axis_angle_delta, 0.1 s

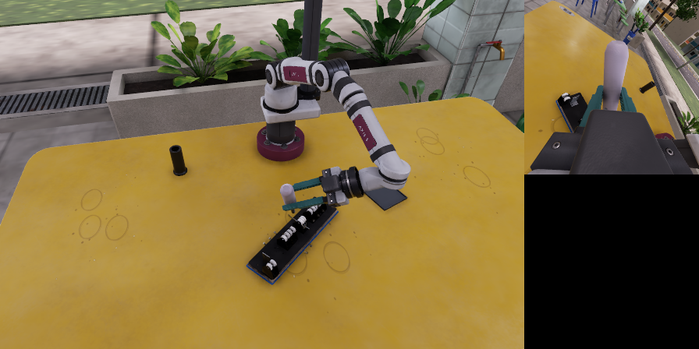R 458 -86 214, -26 -87 -41, -88 4 47, 29. Camera 1053 -237 860, -73 11 -68, 18 98 -2

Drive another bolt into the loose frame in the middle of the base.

position: -2.0 -0.3 1.0; rotation: -0.43 -0.60 -0.68 14.1; gripper: 0.0
